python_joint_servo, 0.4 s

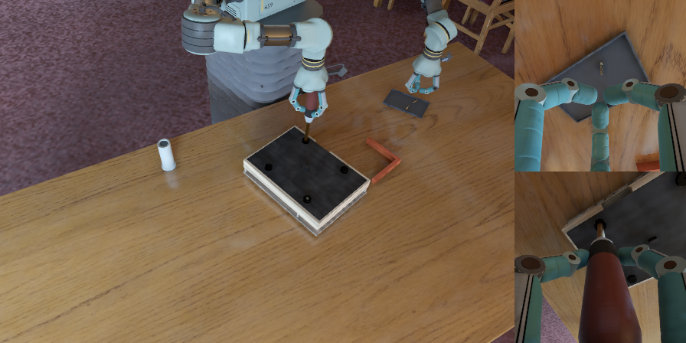R joints 107 41 -105 109 -110 97 -88, 474 -193 203, 3 1 -100, 56 -83 1, 24, tips 0 -20 144, 21 15 145, -12 6 141. L joints 80 46 -93 86 -125 96 28, 538 306 59, 0 0 -100, 96 28 0, 9, tips 0 12 133, 11 -6 133, -11 -6 133. Torso joints 330. Base. Camera 1080 -875 1002, -49 40 -77, 62 78 1
right.servo_j([1.861, 0.722, -1.831, 1.906, -1.921, 1.702, -1.535])
right.gripper.move(0.024)
right.move_thumb(0.000, -0.020, 0.144)
right.move_index(0.021, 0.015, 0.145)
right.move_middle(-0.012, 0.006, 0.141)
left.servo_j([1.404, 0.811, -1.617, 1.509, -2.185, 1.677, 0.490])
left.gripper.move(0.009)
left.move_thumb(0.000, 0.012, 0.133)
left.move_index(0.011, -0.006, 0.133)
left.move_middle(-0.011, -0.006, 0.133)
torso.move(0.330)
base.move(0.000, 0.000, 0.000)

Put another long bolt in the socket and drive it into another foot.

right.servo_j([1.841, 0.719, -1.842, 1.904, -1.932, 1.692, -1.528])
right.gripper.move(0.009)
right.move_thumb(0.000, 0.001, 0.132)
right.move_index(-0.010, -0.006, 0.124)
right.move_middle(0.010, -0.006, 0.126)
left.servo_j([1.404, 0.808, -1.617, 1.505, -2.184, 1.677, 0.488])
left.move_middle(-0.010, -0.007, 0.133)
